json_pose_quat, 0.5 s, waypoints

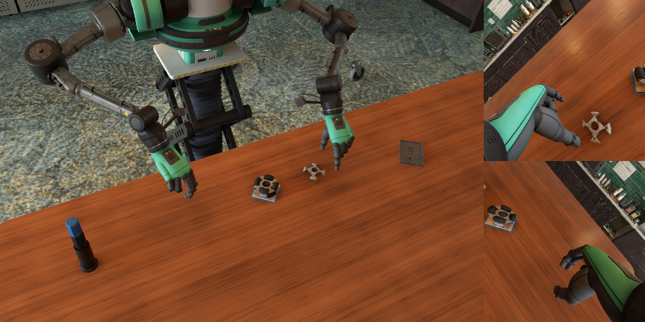R 477 -267 883, 0 0 -100, 93 36 0, 40, tips 15 19 124, 24 74 125, 7 75 125, -10 40 66, -21 39 60. L 521 203 848, 0 -1 -100, -99 10 0, 55, tips 15 2 126, 15 -93 127, 6 -44 73, -10 -40 65, -21 -39 58. Base. Camera 1290 -500 1810, -63 33 -70, 44 90 2
{"right": {"position": [0.477, -0.267, 0.883], "rotation": [0.000, -0.568, -0.823, 0.000], "gripper": 0.040, "thumb": [0.015, 0.019, 0.124], "index": [0.024, 0.074, 0.125], "middle": [0.007, 0.075, 0.125], "ring": [-0.010, 0.040, 0.066], "little": [-0.021, 0.039, 0.060]}, "left": {"position": [0.521, 0.203, 0.848], "rotation": [0.006, 0.669, -0.743, 0.003], "gripper": 0.055, "thumb": [0.015, 0.002, 0.126], "index": [0.015, -0.093, 0.127], "middle": [0.006, -0.044, 0.073], "ring": [-0.010, -0.040, 0.065], "little": [-0.021, -0.039, 0.058]}, "base": [0.000, 0.000, 0.000]}

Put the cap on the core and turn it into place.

{"right": {"position": [0.477, -0.266, 0.883], "index": [0.024, 0.075, 0.125]}, "left": {"position": [0.527, 0.227, 0.833], "rotation": [0.003, 0.750, -0.661, 0.000], "gripper": 0.061, "thumb": [0.015, 0.005, 0.125], "index": [0.015, -0.099, 0.125], "middle": [0.006, -0.044, 0.074], "little": [-0.021, -0.040, 0.059]}}
